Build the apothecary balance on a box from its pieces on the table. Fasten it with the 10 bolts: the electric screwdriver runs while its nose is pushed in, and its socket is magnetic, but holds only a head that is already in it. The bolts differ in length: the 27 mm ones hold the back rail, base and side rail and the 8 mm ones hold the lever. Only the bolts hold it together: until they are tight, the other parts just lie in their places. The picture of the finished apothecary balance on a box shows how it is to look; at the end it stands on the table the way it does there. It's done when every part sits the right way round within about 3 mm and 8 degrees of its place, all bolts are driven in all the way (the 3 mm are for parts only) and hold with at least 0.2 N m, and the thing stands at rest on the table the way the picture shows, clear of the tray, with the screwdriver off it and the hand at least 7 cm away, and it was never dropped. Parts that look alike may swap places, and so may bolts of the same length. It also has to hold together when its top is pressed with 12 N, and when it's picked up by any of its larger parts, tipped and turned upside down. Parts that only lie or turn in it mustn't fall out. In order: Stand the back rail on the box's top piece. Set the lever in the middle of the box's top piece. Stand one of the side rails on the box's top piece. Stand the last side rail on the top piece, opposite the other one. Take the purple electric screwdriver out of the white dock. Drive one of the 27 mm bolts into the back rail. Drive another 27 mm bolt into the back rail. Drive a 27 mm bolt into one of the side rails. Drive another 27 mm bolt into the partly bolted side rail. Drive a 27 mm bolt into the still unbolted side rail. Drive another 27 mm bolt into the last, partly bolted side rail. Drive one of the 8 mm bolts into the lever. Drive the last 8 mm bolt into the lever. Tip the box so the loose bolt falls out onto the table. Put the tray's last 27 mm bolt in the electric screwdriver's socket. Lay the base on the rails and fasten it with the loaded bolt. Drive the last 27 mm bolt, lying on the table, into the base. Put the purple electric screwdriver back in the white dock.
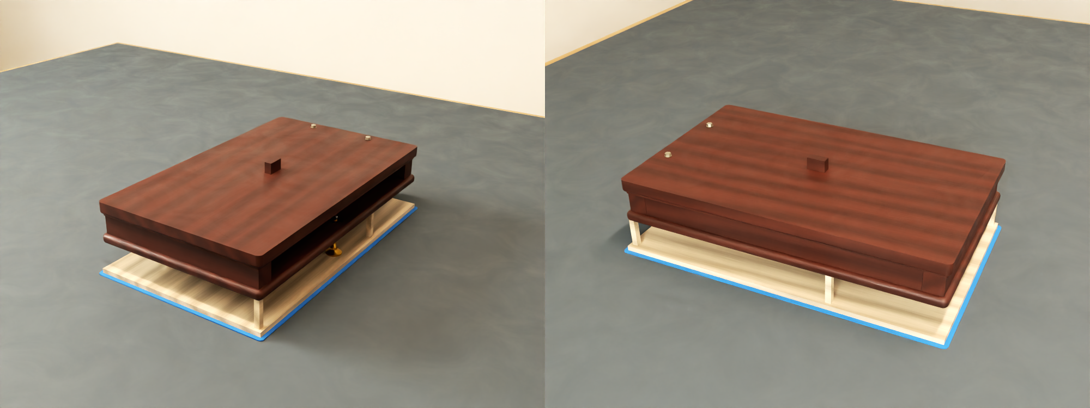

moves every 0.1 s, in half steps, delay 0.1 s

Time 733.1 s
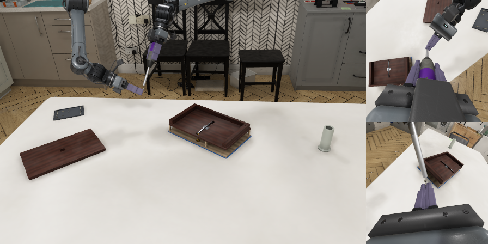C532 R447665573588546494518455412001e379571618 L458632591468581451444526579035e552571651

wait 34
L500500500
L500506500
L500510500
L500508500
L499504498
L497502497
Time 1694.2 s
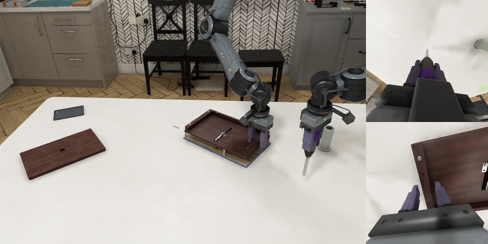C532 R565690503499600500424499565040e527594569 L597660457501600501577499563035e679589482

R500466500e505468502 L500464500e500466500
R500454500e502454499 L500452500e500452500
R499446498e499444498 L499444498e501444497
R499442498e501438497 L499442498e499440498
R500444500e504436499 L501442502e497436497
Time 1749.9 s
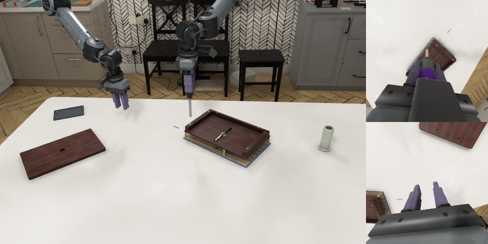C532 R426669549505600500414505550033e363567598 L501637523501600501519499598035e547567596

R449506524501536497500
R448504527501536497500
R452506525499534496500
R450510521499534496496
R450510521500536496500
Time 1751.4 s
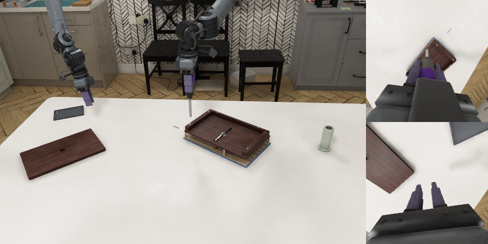C532 R384674568513599491499509600025e350548622 L501637523501600501519499598035e547567595

R453508523501534497500
R450506521501536497500
R449506524500536496504
R450506526500534496500
R452506525500534496500
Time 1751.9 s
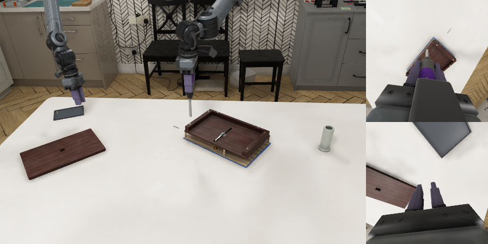C532 R370676575513598487533508594022e350544626 L501637523501600501519499598035e547567595

R451506523500536496500
R449506524501536497504
R449506522501534497500
R449506522500534496490
R449506522500536496500
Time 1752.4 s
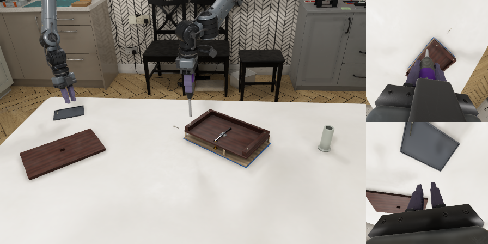C532 R356678582512598484562506578022e351542629 L501637523501600501519499598035e547567595

R449504524500536496500
R450506526500534496500
R450508526501534497500
R451508523501534497500
R454510524501534497500
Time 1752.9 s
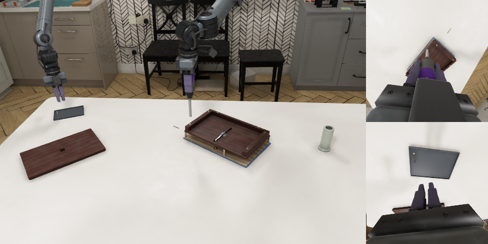C532 R342680589510598480585502553012e353543631 L500637523501600501519499598035e547567595

R460520520501528497500
R469532514499522498500
R481540507499514498500
R491544505502508499500
R496538500
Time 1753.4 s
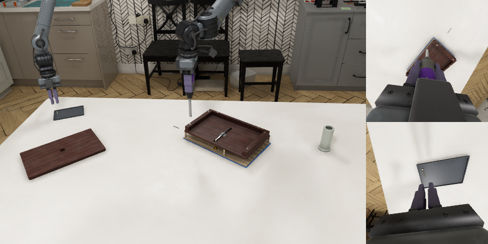C532 R332687594508597478595500531012e356550626 L501637523501600501519499598035e547567595

R499530498500500500500
R500518500
R500506500
hold
hold
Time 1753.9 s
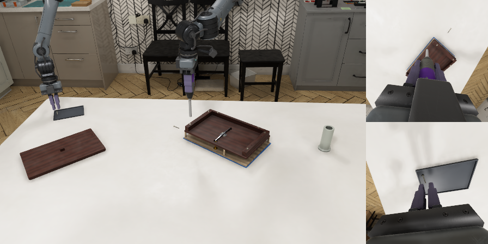C532 R331693594507597478596499529012e358556618 L501637523501600501519499598035e547567595

hold
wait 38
R496502501
R491506505
R492514507
R493520509
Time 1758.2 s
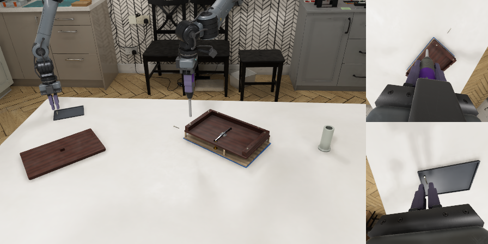C532 R330694595507597478596500530012e358557617 L500637523501600501519499598035e547567595

R495518504
R498514501
R500510500
R502506499
R503504501
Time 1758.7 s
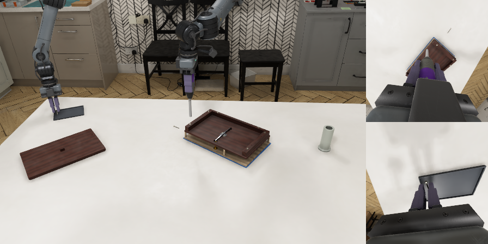C532 R329698596507597478596499530012e359562609 L501637523501600501519499598035e547567595

R505502502
R507500502
R508500503
R504500500
hold
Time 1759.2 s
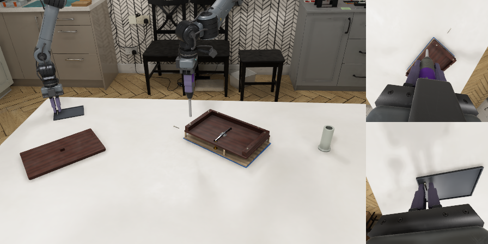C532 R331699596507597478596499530012e360562610 L501637523501600501519499598035e547567595

R500502494
R500502489
R503504490
R502506495
hold
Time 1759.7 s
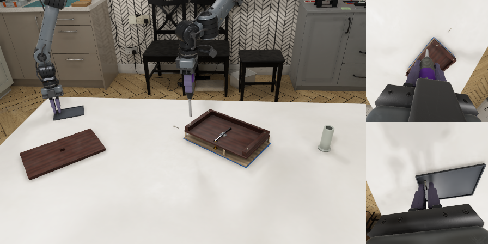C532 R331699595507597478596499530012e360562609 L501637523501600501519499598035e547567595

R499504498
hold
hold
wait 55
R501500502
hold
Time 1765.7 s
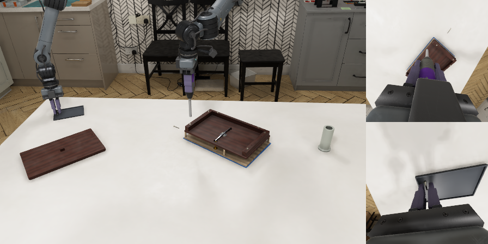C532 R331700595507597478596499530012e360563607 L501637523501600501519499598035e547567595

hold
hold
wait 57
R500498500
R502494499
R500492500
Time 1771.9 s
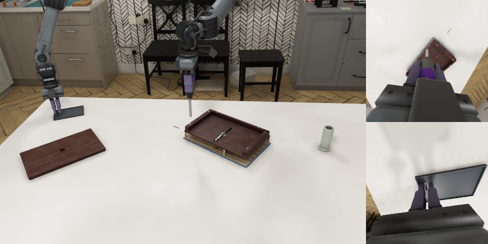C532 R331700595507597478596499530012e360563608 L501637523501600501519499598035e547567595

R500488500
R502482499
R502480499
R499482496
R499484496
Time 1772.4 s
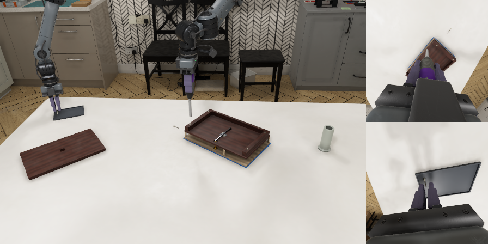C532 R331696595507597479596500530012e359559615 L501637523501600501519498598035e547567595

R499490498
R500496500
hold
hold
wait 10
R500500500502500499500
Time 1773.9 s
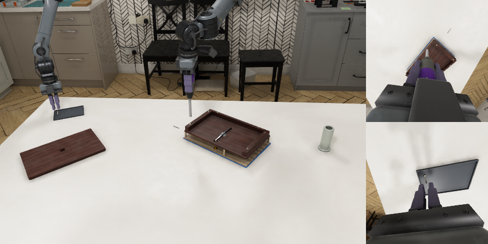C532 R331694594507597478596499530012e358557618 L501637523501600501519499598035e547567595

hold
hold
hold
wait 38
R500506500
R500512500
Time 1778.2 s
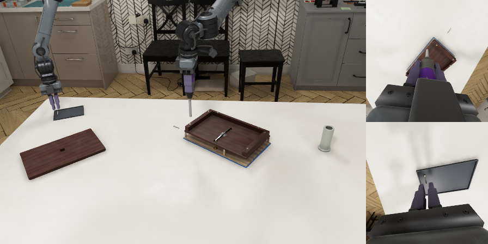C532 R331694594508598479596499530012e358557618 L501637523501600501519499598035e547567595

R501520502
R501522502
R501518502
R499514503
R499510503
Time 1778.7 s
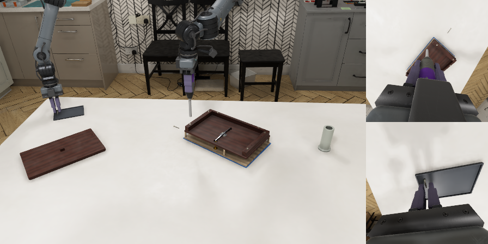C532 R331698595508597479596499530012e360561611 L501637523501600501519499598035e547567595

R500506500
hold
hold
hold
hold
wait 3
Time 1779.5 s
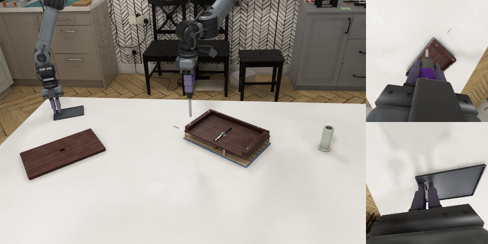C532 R331700595508598479596499530012e360563607 L501637523501600501519499598035e547567595

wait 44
R500500500500500500488
hold
hold
hold
hold
hold
hold
hold
hold
hold
hold
hold
hold
hold
hold
hold
hold
hold
hold
hold
hold
hold
hold
hold
R499496498 L498498501
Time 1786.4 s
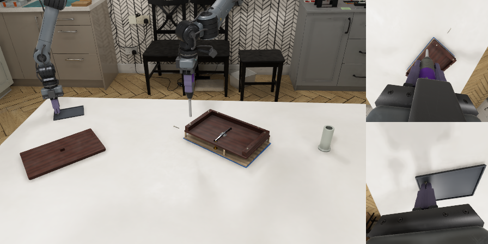C532 R331700595507598479596499530001e360563608 L501637523501600501519499598035e547567595

R501490497 L493496503499500503500
R507480495501504497500 L486496503496502506500
R516474492500508496500 L479496508494504507500
R528472483503512492500 L476494509495504508500
R541472473506518487500 L474492510494502511500
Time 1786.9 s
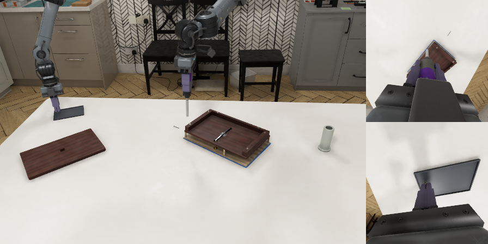C532 R333696594508598480596497527001e359559616 L498636524497600499520502598035e552566594

R549476466509524484500 L469492510494502511500
R558482460510526481500 L469492508494504511500
R563484458510528481500 L467492509494504511500
R566482461510530481500 L468492512494504511500
R571480462510528481500 L470492512492504512500
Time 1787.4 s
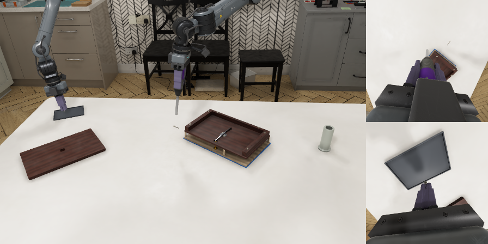C532 R347690584519597484598481503001e361556622 L489635527487599493523510597035e564563586

R569478458510528481500 L470492512492504512500
R569478456510530481500e527518502 L470492512493504509500
R565480458512528480500 L468494512494504511500
R564482456512528480500 L470492512494504511500
R565482453510528481500 L470492512494504511500
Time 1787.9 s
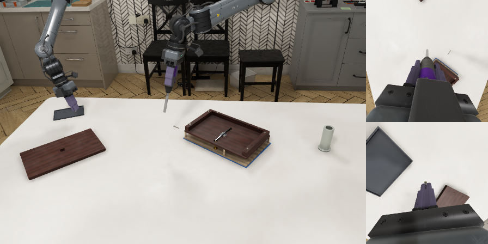C532 R366684573532594487590466474001e367560623 L481633530477596487525519595035e575561573

R566480455510528481500 L471492513494504511500
R564478456510530481500 L473492513491504510500
R564476456510530481500 L473492513491504510500
R565476458510528481500 L471492513494504511500
R565476458510528481500 L469492514494504511500
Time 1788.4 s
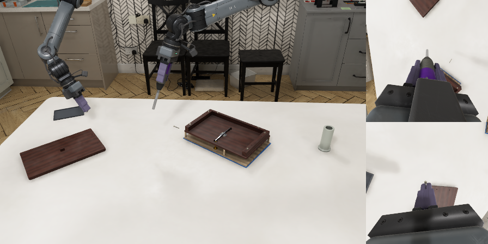C532 R384678561545588485571455446001e375565621 L473631533467592481526528592035e576561569

R563478458510530481500 L468492512494502511500
R563480458510530481500 L470490512494502511500
R566480455509528479500 L469490514494504511500
R567480450509528479500 L469492514494504511500
R563482452512528480500 L470492512491504510500
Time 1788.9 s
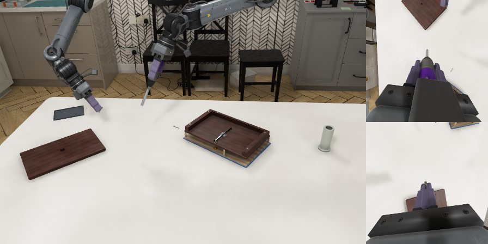C532 R402672549555581479544450426001e385570618 L464630537457587477526536589035e573562570

R562482455512528480500 L472492511491504510500
R562480456510528481500 L471492509494504511500
R565480458510530481500 L475496508497502508500
R563480458510530481500 L481500505496502506500
R556480461509526484500 L484506502
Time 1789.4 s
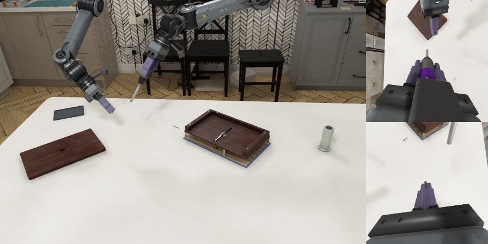C532 R420667537563572470512453412001e397573613 L456628540448581473525544586035e570564572

R546482465508522486500 L488510496
R533488474505516492500 L489510494
R521494483504510494500 L492508495
R510496494 L493506498
R501498497499502498500 L497504499
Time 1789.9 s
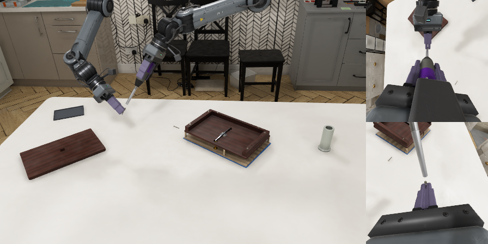C532 R432663528564567463491459409001e406574611 L453631539447580472525546585035e567566572

L500502500
L500500500
hold
hold
hold
hold
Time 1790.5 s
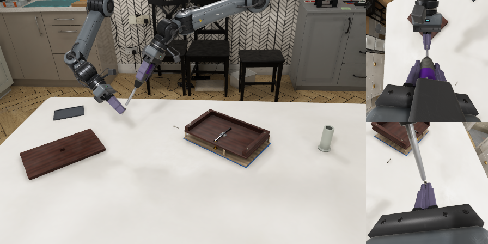C532 R432663528565567463490459409001e407574611 L452632539447580472525546585035e567566572

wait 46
L500500500501500502500
L500500500501496504500
L500498500503492503500
L501498502508488503500
L500498500510484505500
L497496499513480506500
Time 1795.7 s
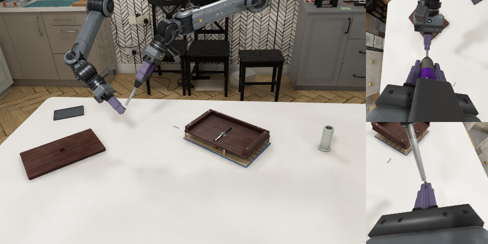C532 R432663528565567463490459409001e407574611 L452632539447580472519543588035e566566573

L497496499516478507500
L497496499516476509500
L499496498514478508500
L499498503511480506500
L498498501511484506500
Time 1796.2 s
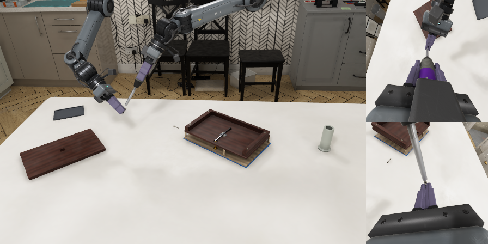C532 R432663528565567463490459409001e407574611 L452631539447580472497531595035e565566578

L500498500508488505500
L500496500505492502500
hold
hold
hold
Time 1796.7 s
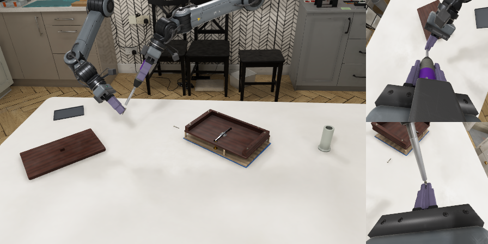C532 R432663528565567463490459409001e407574611 L451631539448581472486524596035e563566580

hold
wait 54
L502502499
L503506497
L502510495
R500498500 L499510496
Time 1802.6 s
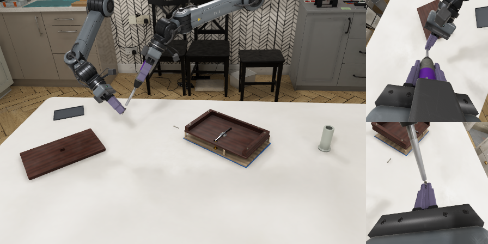C532 R432663528565567463490459409001e407574611 L452632539448581472487524596035e564566580

L497508497
L497506497
hold
L497502499
L496502500
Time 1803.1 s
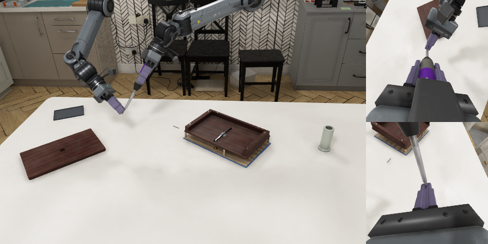C532 R432663528564567462489459409001e407574611 L451634538448581472487524596035e563567579

L497500497
L499500496
L499502496
L499504498
hold
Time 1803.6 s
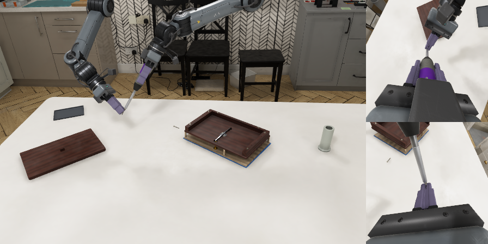C532 R432663528564567462489459409001e407574611 L451634538448581473487524596035e563567579

L499502496
hold
hold
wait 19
L499500498
L500498500
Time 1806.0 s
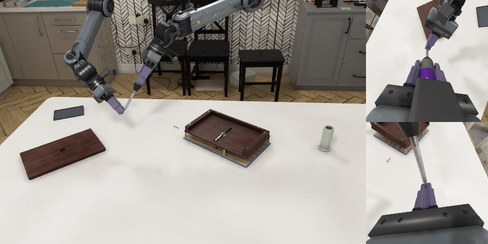C532 R431663528564567462489459409001e407574611 L451634538447581473487524596035e563567579

L501498502
L500498500
L497500499
L497502497
L497502497
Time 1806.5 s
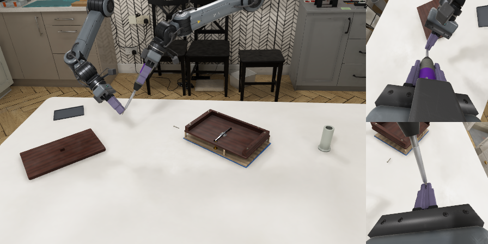C532 R432663528564567462489459409001e407574611 L451634538448581472487524596035e563567579

L498500494
L499500496
L501502497
L500502500
hold
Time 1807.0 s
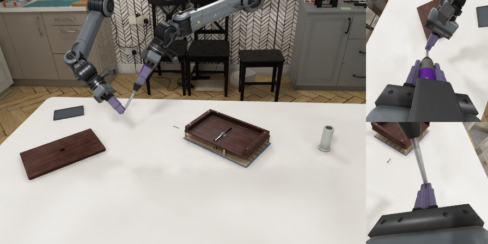C532 R432663528564567462489459409001e407574611 L451634538447580473487524596035e563567579

L497500499
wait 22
L499502498
hold
L497502499
hold
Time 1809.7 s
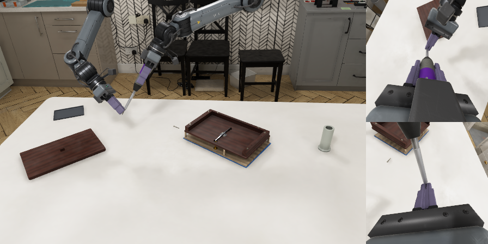C532 R432663528564567462489459409001e407574611 L451635538447580472487524596035e562567579

hold
L499502498
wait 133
R503500501500498500518
hold
hold
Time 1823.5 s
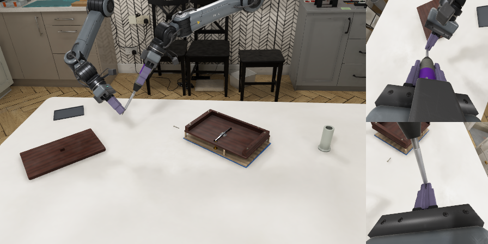C532 R432663528564567463490459409001e407574611 L451635538448581473487524596035e562567579

hold
hold
hold
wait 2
R497498499
R491492504
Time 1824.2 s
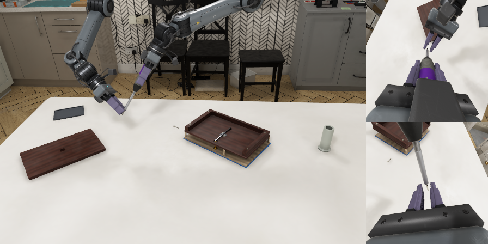C532 R432663528564567463490459409019e407574611 L450635538448581472487524596035e562567579

R484484508
R480482510
R482480509
R484484508e501496508
R488490507
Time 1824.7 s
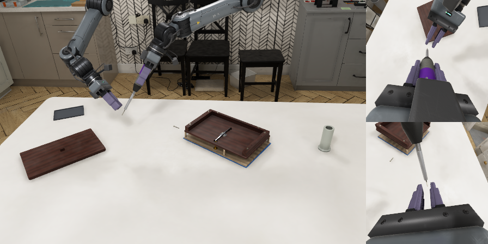C532 R427658530564567463490459409019e405573614 L450635538448581472487524596035e562567579

R495494504
hold
hold
hold
hold
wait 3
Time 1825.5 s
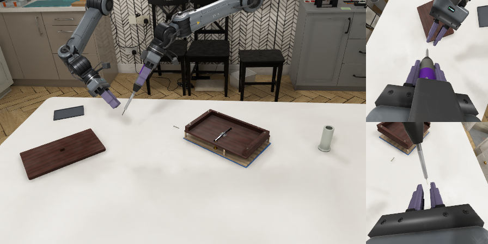C532 R426657531564567463490459409019e405573615 L450635538448581472487524596035e562567579

hold
hold
hold
hold
hold
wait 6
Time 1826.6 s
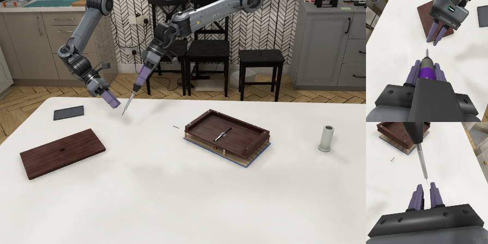C532 R426657531564567463490459409019e405573615 L450635538448581472487524596035e562567579

hold
hold
hold
hold
hold
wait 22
